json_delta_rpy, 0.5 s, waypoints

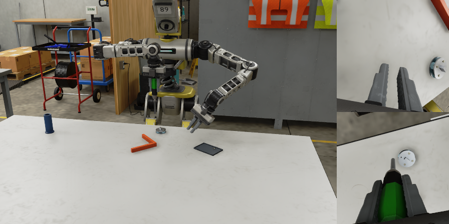R 353 -7 226, 1 0 -100, 2 100 0, 27. L 445 200 54, 9 -58 -81, -36 -78 51, 14. Base. Camera 2005 431 697, -92 -20 -33, -21 98 -1

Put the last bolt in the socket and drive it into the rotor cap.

{"right": {"position": {"x": 0.1, "y": 0.1, "z": 0.9}, "grip": 0.00}, "left": {"position": {"x": 44.1, "y": 56.7, "z": -5.0}, "rotation": {"roll": 16.0, "pitch": 17.4, "yaw": 29.6}}, "base": {"forward": 0.1, "left": 0.0, "turn_left": 0.0}}
